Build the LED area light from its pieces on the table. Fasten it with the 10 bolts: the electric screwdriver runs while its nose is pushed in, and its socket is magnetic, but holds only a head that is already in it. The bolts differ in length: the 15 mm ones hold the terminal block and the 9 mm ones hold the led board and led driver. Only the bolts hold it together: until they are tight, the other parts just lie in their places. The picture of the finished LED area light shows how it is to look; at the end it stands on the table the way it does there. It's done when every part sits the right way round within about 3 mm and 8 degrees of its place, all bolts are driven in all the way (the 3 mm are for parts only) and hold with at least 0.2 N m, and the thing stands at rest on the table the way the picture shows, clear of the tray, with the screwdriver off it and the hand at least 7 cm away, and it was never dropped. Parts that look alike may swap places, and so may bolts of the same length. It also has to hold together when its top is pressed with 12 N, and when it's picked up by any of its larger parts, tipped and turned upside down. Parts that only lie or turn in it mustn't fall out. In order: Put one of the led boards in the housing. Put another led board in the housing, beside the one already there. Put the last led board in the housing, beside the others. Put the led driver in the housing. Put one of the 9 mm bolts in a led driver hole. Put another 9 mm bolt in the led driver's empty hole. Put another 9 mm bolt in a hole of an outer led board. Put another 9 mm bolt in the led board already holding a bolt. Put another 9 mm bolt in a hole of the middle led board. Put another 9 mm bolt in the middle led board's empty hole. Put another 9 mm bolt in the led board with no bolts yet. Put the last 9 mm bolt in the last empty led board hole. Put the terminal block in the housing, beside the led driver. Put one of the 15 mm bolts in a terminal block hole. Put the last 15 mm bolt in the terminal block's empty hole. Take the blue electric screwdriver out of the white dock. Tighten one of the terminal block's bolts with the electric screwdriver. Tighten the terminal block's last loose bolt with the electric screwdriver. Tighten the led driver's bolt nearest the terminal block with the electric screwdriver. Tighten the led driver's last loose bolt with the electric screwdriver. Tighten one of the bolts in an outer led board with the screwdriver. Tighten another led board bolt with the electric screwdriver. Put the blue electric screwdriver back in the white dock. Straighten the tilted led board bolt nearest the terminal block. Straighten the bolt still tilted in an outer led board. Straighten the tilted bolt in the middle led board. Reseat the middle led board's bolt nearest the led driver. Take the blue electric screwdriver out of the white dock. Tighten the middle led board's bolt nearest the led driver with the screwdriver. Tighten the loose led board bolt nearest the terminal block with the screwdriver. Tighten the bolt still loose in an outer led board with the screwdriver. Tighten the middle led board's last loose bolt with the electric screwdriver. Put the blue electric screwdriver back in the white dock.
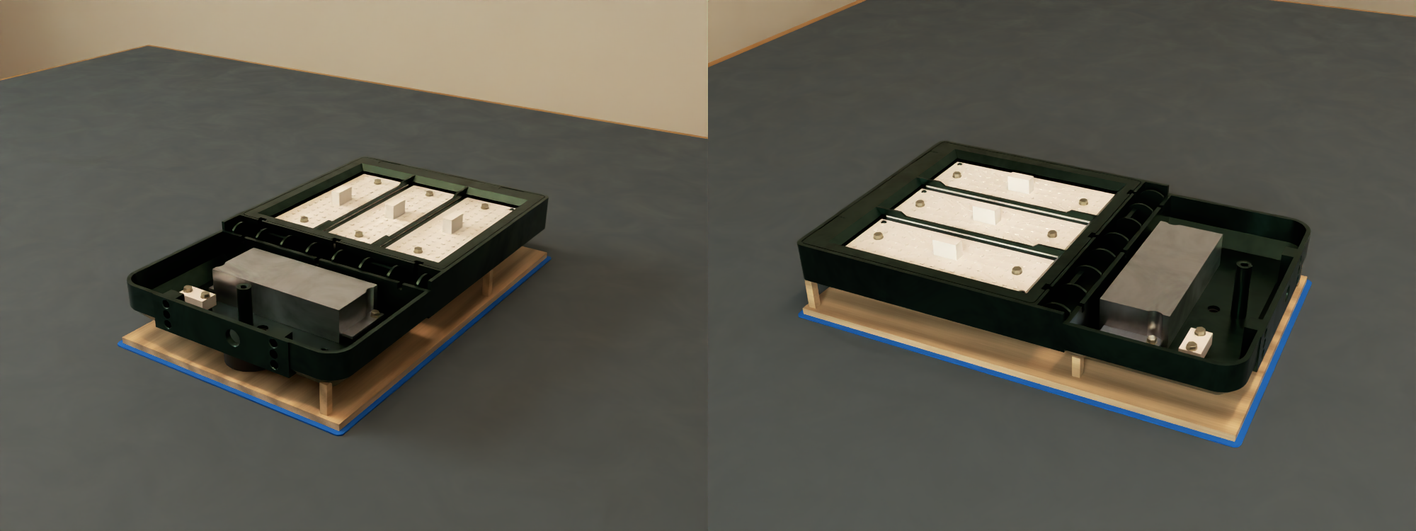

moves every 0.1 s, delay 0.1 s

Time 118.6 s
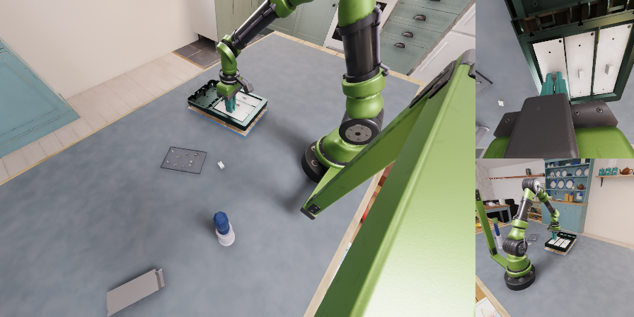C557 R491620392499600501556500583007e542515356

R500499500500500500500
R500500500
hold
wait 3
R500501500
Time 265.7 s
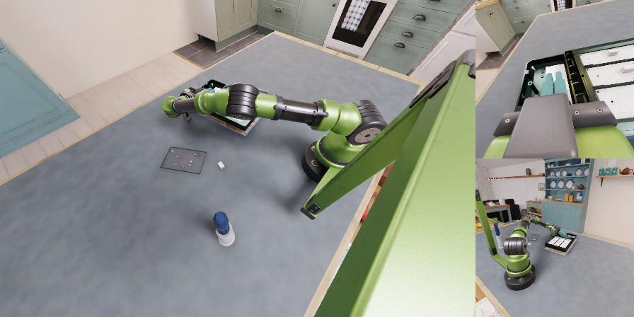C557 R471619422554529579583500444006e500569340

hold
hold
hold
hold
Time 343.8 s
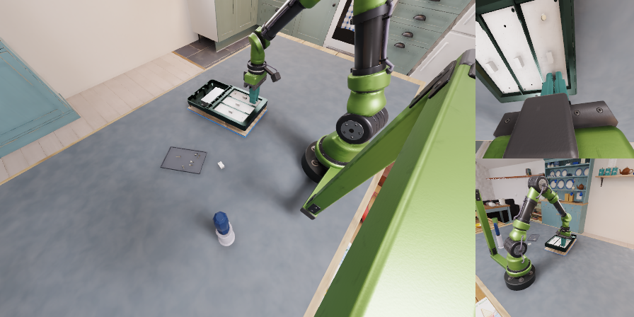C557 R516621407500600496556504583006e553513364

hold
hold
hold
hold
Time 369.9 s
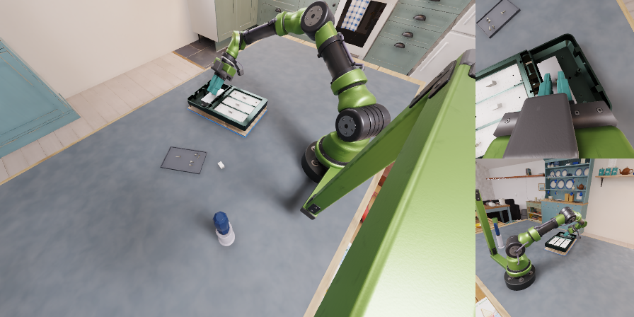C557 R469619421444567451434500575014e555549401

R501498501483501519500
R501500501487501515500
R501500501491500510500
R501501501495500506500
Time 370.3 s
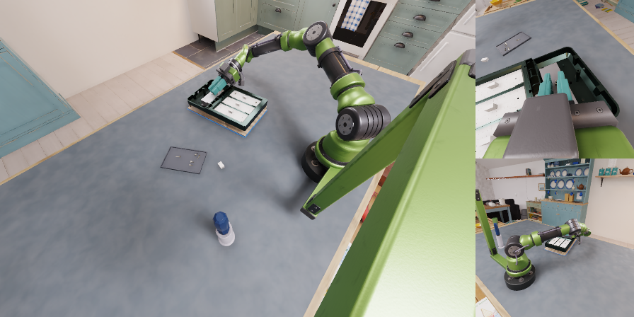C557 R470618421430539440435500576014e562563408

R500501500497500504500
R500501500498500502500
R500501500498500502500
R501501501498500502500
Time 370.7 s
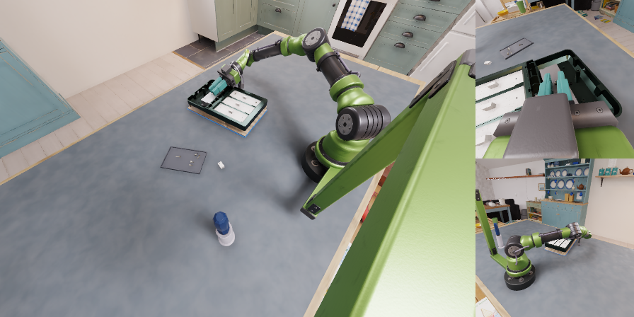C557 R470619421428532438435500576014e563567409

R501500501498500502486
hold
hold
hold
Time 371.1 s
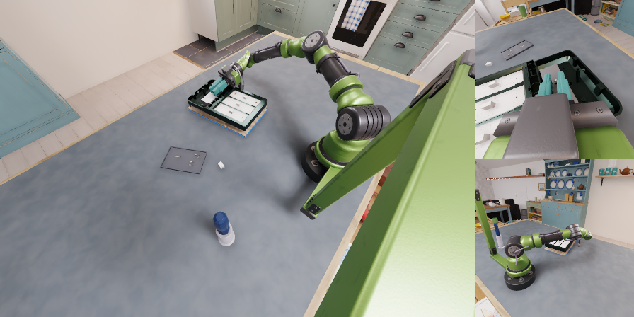C557 R470619421427529438435500576007e564569409

hold
hold
hold
hold
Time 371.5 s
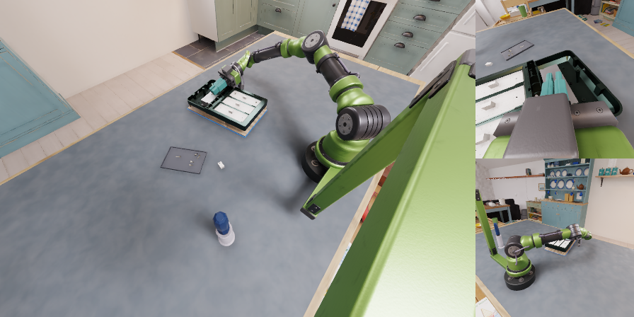C557 R470619421428529438435500576006e564569409

hold
hold
hold
hold
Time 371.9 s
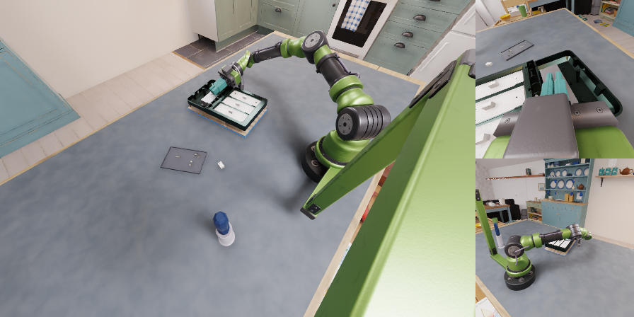C557 R470619421428529438435500576006e564569409

hold
hold
hold
hold
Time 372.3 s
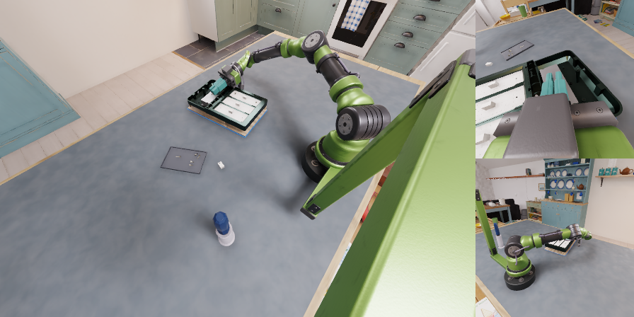C557 R470619421428529438435500576006e564569409

hold
hold
hold
hold
hold
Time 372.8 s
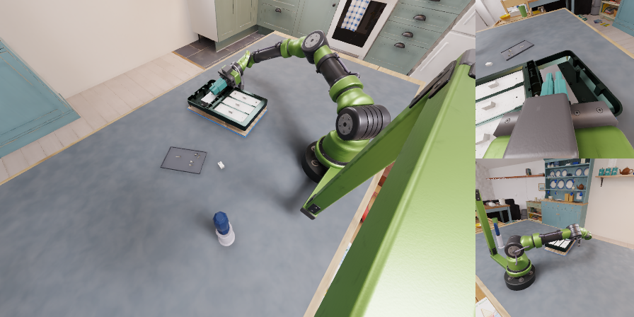C557 R470619421428529438435500576006e564569409

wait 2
R500497500502500497500
R500493499507500492500
R499490498512500487500
R498489498517500482500
R500490497521497482500
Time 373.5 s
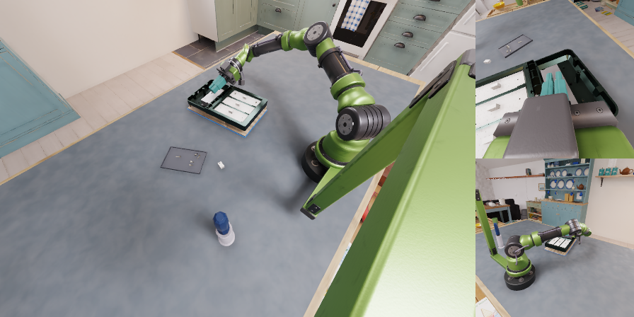C557 R470616421431543441435500576006e563561407

R503492495524492487500
R507496493525487494500
R510498491524482498500
R512499491523479500500
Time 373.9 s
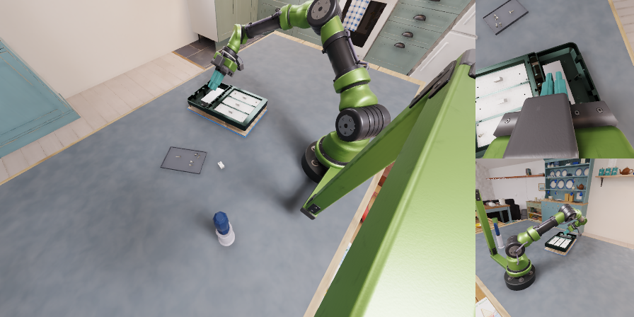C557 R472613418449575457424486564006e558541398

R512499491522478500500
R512499492520477499500
R512499493519476498500
R513500493519476497500
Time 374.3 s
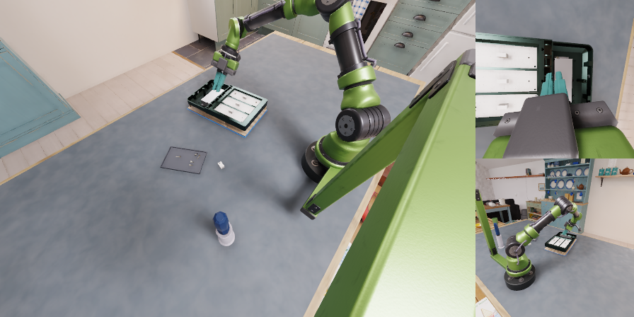C557 R476613415461586467410472533006e558535394

R514501492518475496500
R514501492517475495500
R513501492516475495500
R513501493515474494500
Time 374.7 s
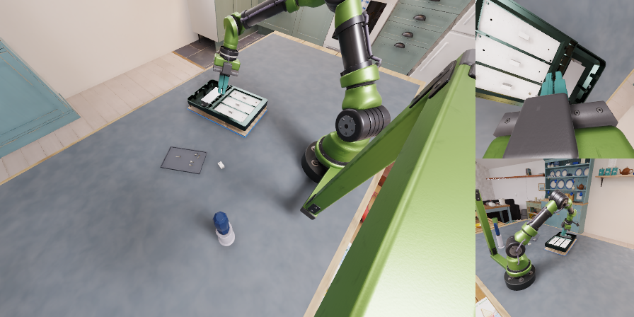C557 R482613412476595480404474491006e557528388

R513501493514473493500
R513501493513474492500
R512503495511476491500
R508507496508482493500
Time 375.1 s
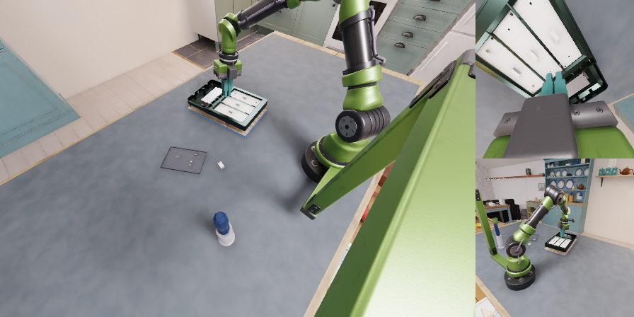C557 R487613408491599494414490450006e556523382

R504512498504490496500
R502510499502496498500
R501505500
R500501500500500500500
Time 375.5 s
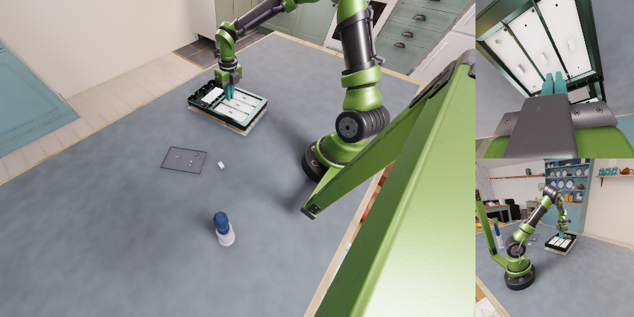C557 R490617407499600502424501435006e553523380

hold
hold
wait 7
R500501500
R501503500
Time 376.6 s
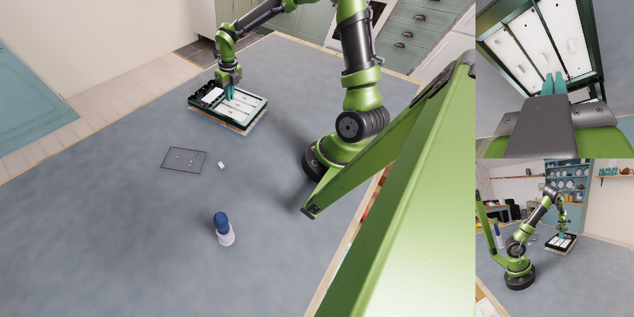C557 R490618407499600502424501435006e553523381

R501505499
R501506500
R500505500
hold
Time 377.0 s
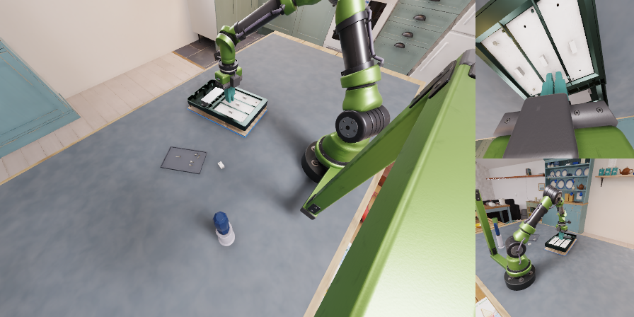C557 R490620407499600501424501435006e553524381

R499502500
hold
R499503500
R500504500
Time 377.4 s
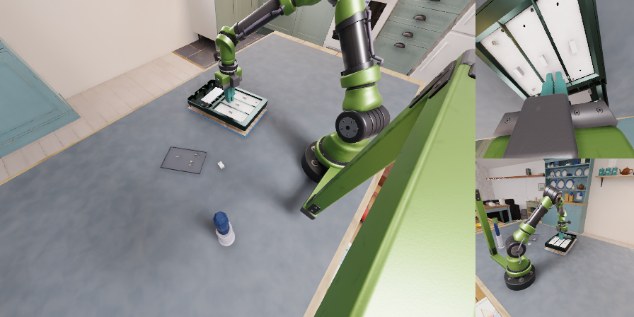C557 R490620408499600502424501435006e553524381

R500503500
R500502500
R500502499
hold
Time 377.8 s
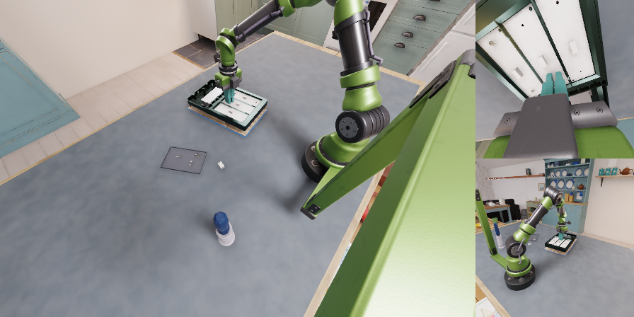C557 R490621408499600502424501435006e553524382

hold
hold
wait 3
R500501499
R500500498
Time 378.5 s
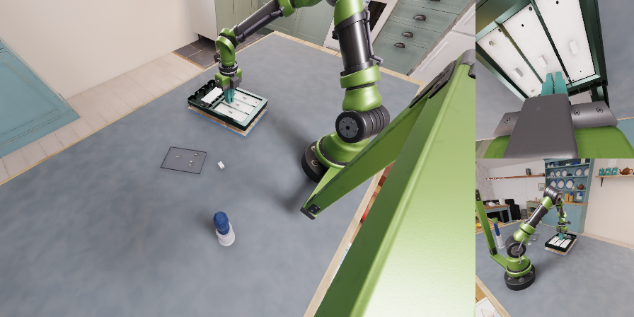C557 R490621408499600502424501435006e553524382

hold
R502501500
R501501500
R499502499
hold
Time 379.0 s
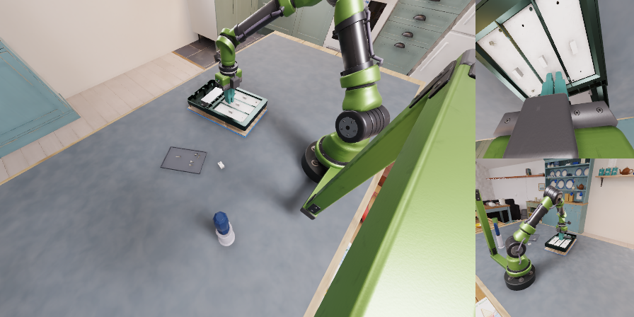C557 R490621407499600502424500435006e553524382

R501502498
hold
R500501500
hold
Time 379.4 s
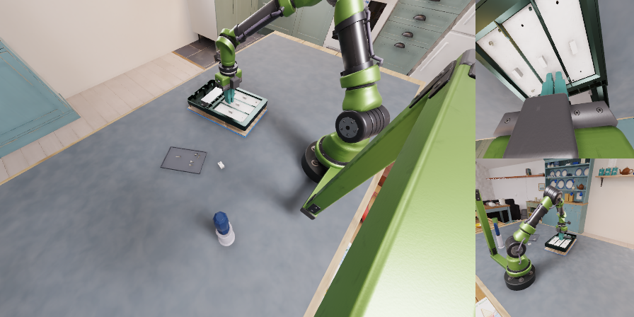C557 R490621408499600502424501435006e553524381

R500501499
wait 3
R500500499499500500515
R500500499499500500504
hold
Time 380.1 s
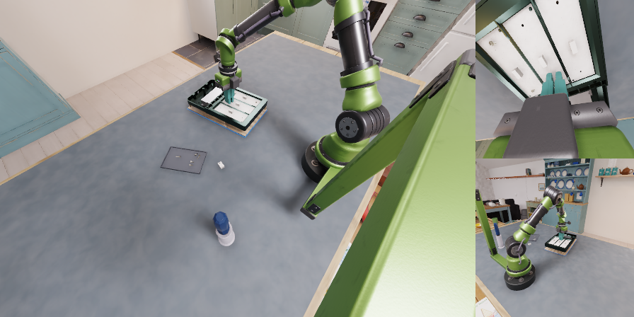C557 R490621407499600502424501435006e552524382

hold
hold
hold
hold
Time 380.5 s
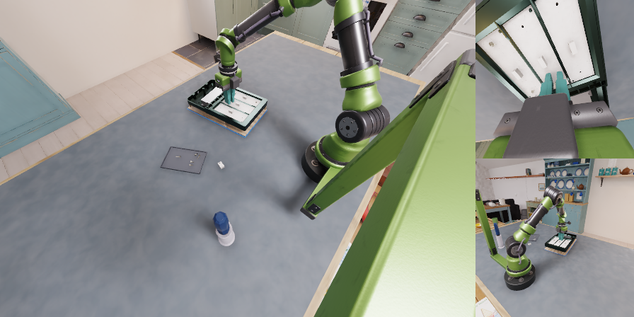C557 R490621407499600501424500435010e553524382

hold
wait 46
R500496500
R500491501
R500485500
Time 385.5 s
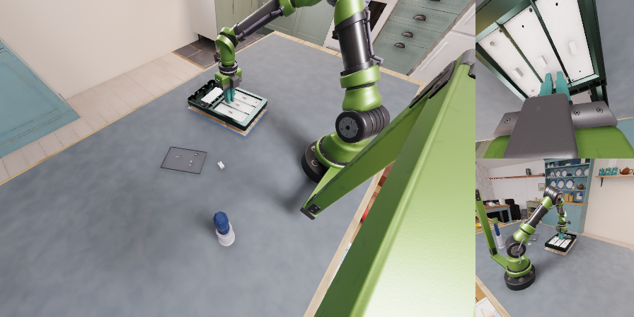C557 R490620407499600501424500435010e553524382

R499481497500502500504
R497484487500510500500
R494491475500520500500
R491497468500527500500
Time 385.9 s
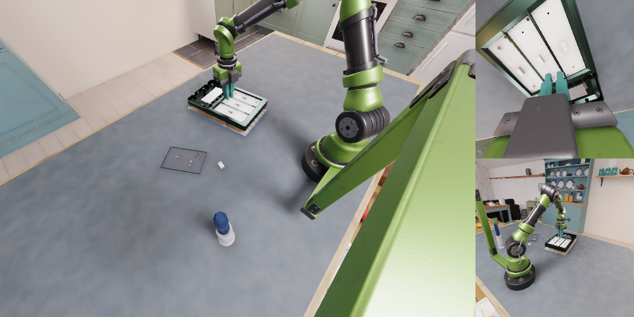C557 R489613404499600501418500443010e554521378

R489498466500530500500
R489498464499531500500
R491498464499531500500
R491498464500531501500
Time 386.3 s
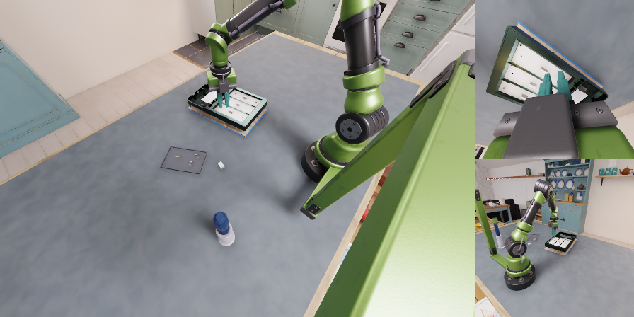C557 R484612389500600501401500484014e550517371

R490499464500531501500
R489500465499531500504
R489502466499531500500
R490503466500532500500
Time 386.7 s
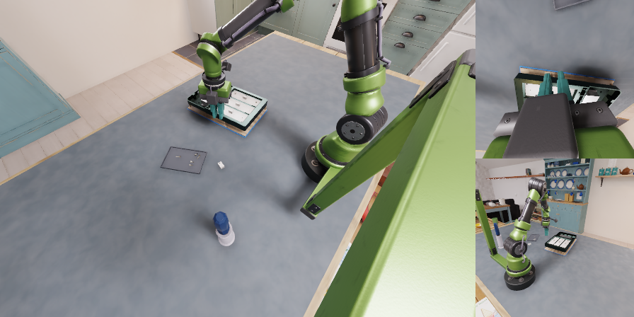C557 R479612372500600501406499535014e545515361

R490503466500532500500
R490503466499531500505
R490505466499531500500
R490506466500531500497
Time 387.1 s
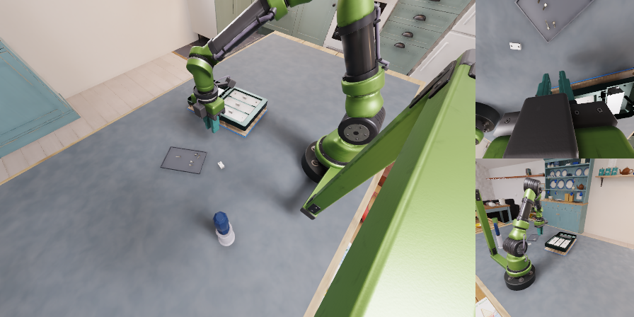C557 R474614357500600500432500573019e540515355

R491505467500531500500
R492505467500532501500
R492506467499532501500
R493509471499528500500
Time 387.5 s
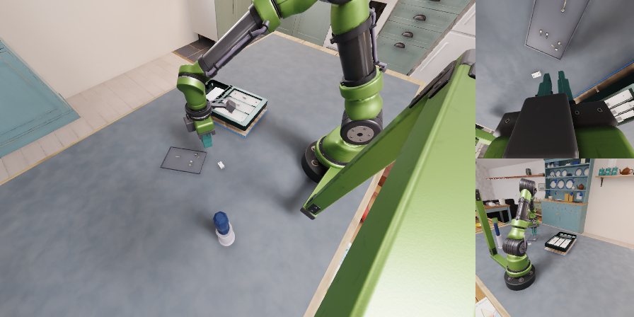C557 R471616345500600501467499594016e537516350

R494513477500523500500
R495516485500515500500
R497517494500507500500
R498512499
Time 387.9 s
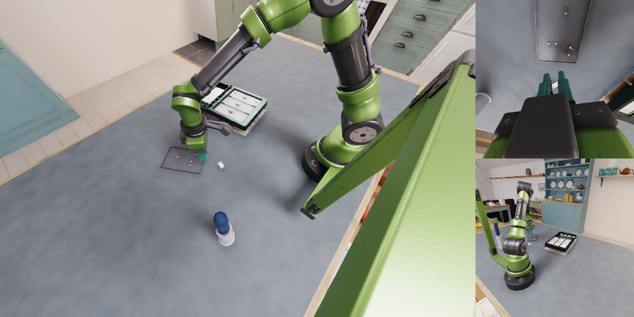C557 R468622336500600500495500600016e531518345

hold
hold
hold
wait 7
R496502499
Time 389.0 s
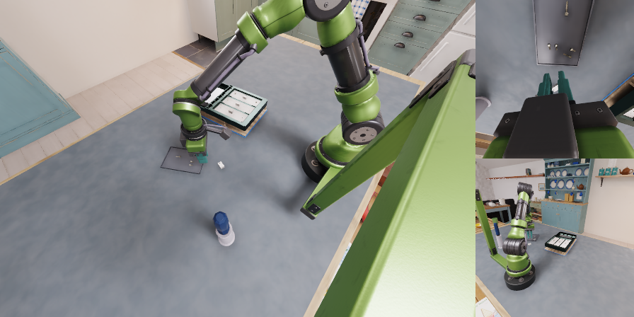C557 R468624336500600500496500600016e530520345

R488505499
R482508499
R479510498
R477511498
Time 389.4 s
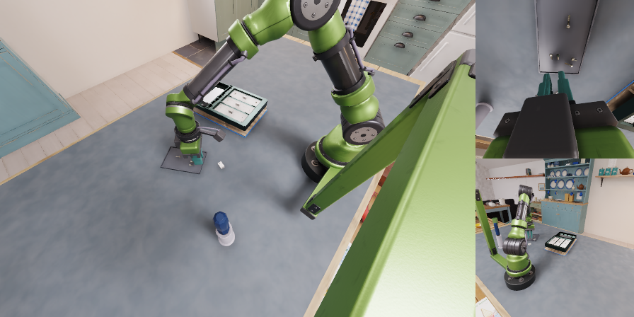C557 R462626336500600500496500600016e526523345

R477510498
R480509499
R484508499
R490507499
